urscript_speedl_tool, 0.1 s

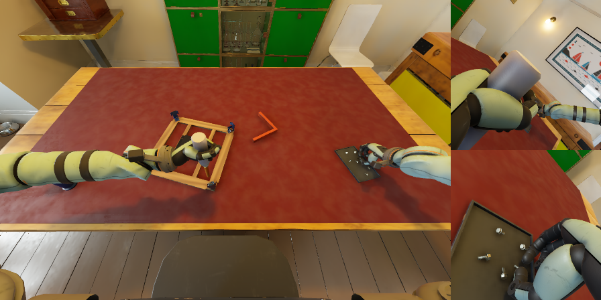R 547 531 305, 1 100 7, 19 -7 98, 2, tips 15 29 90, 15 50 92, 5 37 62. L -11 298 170, 87 -4 -48, -48 3 -88, 0, tips 30 -55 86, 17 -30 60, 4 -29 59. Base. Head 0 46. Camera 539, 0 84 55, 100 0 0

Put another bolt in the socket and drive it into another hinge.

speedl(in_tool([0.000, -0.005, 0.022, 0.00, 0.00, 0.00]), a=5) # right
rq_move(250) # right
set_thumb([0.000, 0.000, 0.000]) # right
set_index([0.000, 0.000, 0.000]) # right
set_middle([0.000, 0.000, 0.000]) # right
speedl(in_tool([0.000, 0.000, 0.000, 0.00, 0.00, 0.00]), a=5) # left
rq_move(255) # left
set_thumb([0.000, 0.000, 0.000]) # left
set_index([0.000, 0.000, 0.000]) # left
set_middle([0.000, 0.000, 0.000]) # left
set_base([0.000, 0.000, 0.00])
set_head([0.00, 0.00])
